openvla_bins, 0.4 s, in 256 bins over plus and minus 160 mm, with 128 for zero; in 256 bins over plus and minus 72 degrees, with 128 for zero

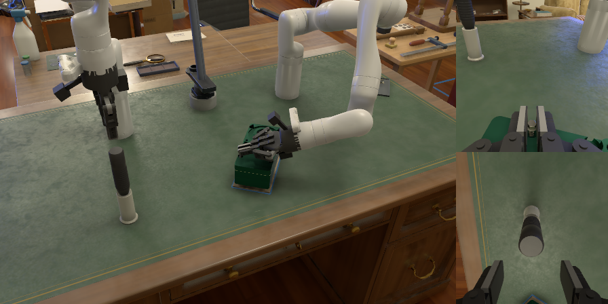R -267 -64 960, 0 80 60, -40 -55 73, 54. L 54 -9 1206, -95 22 22, 3 -64 77, 8. Camera 829, 0 -80 -60

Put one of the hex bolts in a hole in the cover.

128 128 128 128 128 128 162 127 130 130 128 128 128 70
